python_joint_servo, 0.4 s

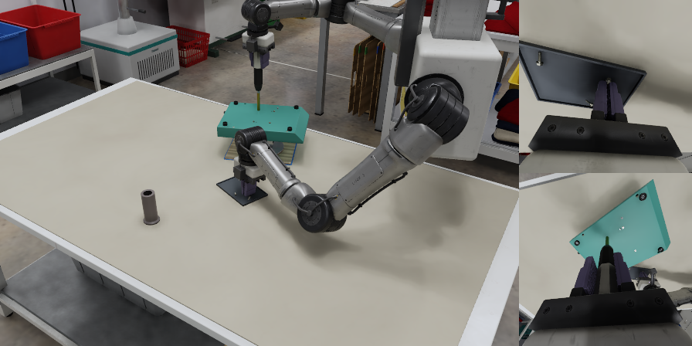R joints 100 50 -94 95 94 -100 -23, 547 -312 303, -5 -10 -99, -93 38 1, 28. L joints 35 4 -43 86 23 -108 96, 516 34 17, 4 5 -100, -79 62 0, 2. Torso joints 310. Base. Camera 228 1299 899, 17 -83 -53, -98 -19 -1
right.servo_j([1.742, 0.870, -1.633, 1.651, 1.648, -1.739, -0.410])
right.gripper.move(0.028)
left.servo_j([0.612, 0.078, -0.757, 1.494, 0.408, -1.890, 1.677])
left.gripper.move(0.002)
torso.move(0.310)
base.move(0.000, 0.000, 0.000)

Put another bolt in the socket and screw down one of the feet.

right.servo_j([1.736, 0.870, -1.637, 1.653, 1.647, -1.737, -0.408])
right.gripper.move(0.000)
left.servo_j([0.614, 0.079, -0.755, 1.505, 0.410, -1.903, 1.680])
left.gripper.move(0.005)
